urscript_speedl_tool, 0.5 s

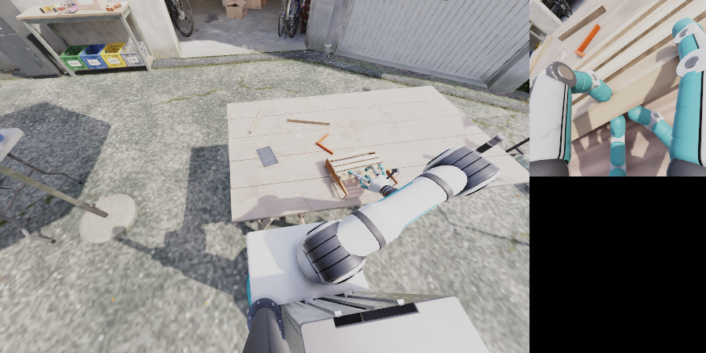R 554 823 537, -22 39 90, 9 92 -38, 27, tips 0 -24 132, 89 -29 145, 12 16 132, -12 16 132, -100 -32 140. Base. Head -8 58. Camera 1655, 0 85 53, 100 0 0

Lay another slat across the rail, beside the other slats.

speedl(in_tool([-0.003, 0.016, -0.023, -0.21, 0.00, 0.00]), a=5)
rq_move(199)
set_thumb([0.000, -0.006, -0.001])
set_index([0.016, -0.005, -0.008])
set_middle([0.004, 0.006, 0.000])
set_ring([-0.005, 0.006, 0.000])
set_little([-0.010, -0.004, -0.008])
set_base([0.000, 0.000, 0.000])
set_head([0.00, 0.00])
